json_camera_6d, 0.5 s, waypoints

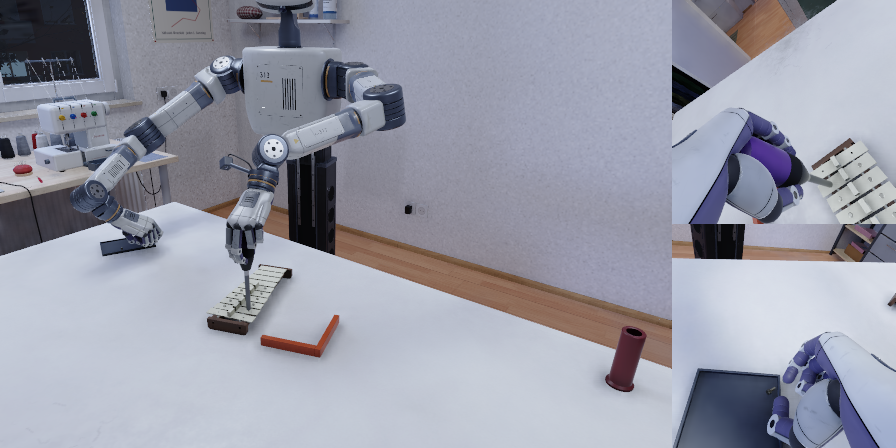R -565 59 1430, -5 75 66, 99 -4 12, 7, tips 17 32 107, 18 63 108, 6 43 75, -10 40 66, -21 39 59. L -193 64 1019, 0 93 38, 35 -35 87, 27, tips 14 -23 124, 24 -65 125, 6 -65 125, -10 -44 56, -22 -42 51. Base. Camera 617, 1 -93 -38
{"right": {"position": [-0.565, 0.059, 1.430], "rotation": [-0.116, -0.657, 0.745, 0.992, -0.039, 0.121], "gripper": 0.007, "thumb": [0.017, 0.032, 0.107], "index": [0.018, 0.063, 0.108], "middle": [0.006, 0.043, 0.075], "ring": [-0.010, 0.040, 0.066], "little": [-0.021, 0.039, 0.059]}, "left": {"position": [-0.193, 0.064, 1.019], "rotation": [-0.935, -0.135, 0.328, 0.354, -0.352, 0.866], "gripper": 0.027, "thumb": [0.014, -0.023, 0.124], "index": [0.024, -0.065, 0.125], "middle": [0.006, -0.065, 0.125], "ring": [-0.010, -0.044, 0.056], "little": [-0.022, -0.042, 0.051]}, "base": [0.000, 0.000, 0.000]}

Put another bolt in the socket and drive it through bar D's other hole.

{"right": {"position": [-0.565, 0.059, 1.430], "rotation": [-0.116, -0.657, 0.745, 0.992, -0.038, 0.121], "gripper": 0.006, "thumb": [0.018, 0.032, 0.107], "index": [0.018, 0.062, 0.108], "middle": [0.006, 0.043, 0.075], "ring": [-0.010, 0.040, 0.065], "little": [-0.021, 0.039, 0.059]}, "left": {"position": [-0.193, 0.065, 1.018], "rotation": [-0.935, -0.134, 0.328, 0.355, -0.358, 0.864], "gripper": 0.012, "thumb": [0.017, -0.058, 0.111], "index": [0.021, -0.049, 0.120], "middle": [0.006, -0.051, 0.120], "ring": [-0.010, -0.044, 0.056], "little": [-0.021, -0.042, 0.051]}, "base": [0.000, 0.000, 0.000]}
